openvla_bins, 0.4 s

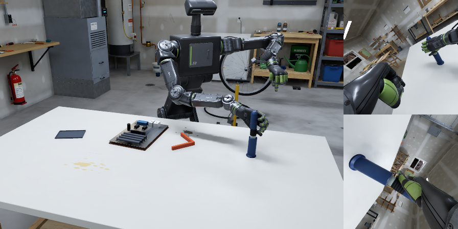R 369 74 1375, -13 59 -80, 99 9 -9, 0, tips 63 96 79, 23 80 105, 4 84 111, -13 78 106, -31 69 91. L 563 -136 1624, 4 100 3, -14 -2 99, 0, tips 21 -44 80, 17 -47 124, 6 -44 74, -10 -40 66, -22 -38 60. Base. Camera 1476, 0 -93 -36

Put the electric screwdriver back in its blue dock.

128 128 128 128 128 128 18 125 133 125 131 167 130 128 163 134 127 152 136 127 140 135 128 128 128 128 128 128 0 128 128 128 128 128 128 128 128 128 128 128 128 128 128 128 128 128 128
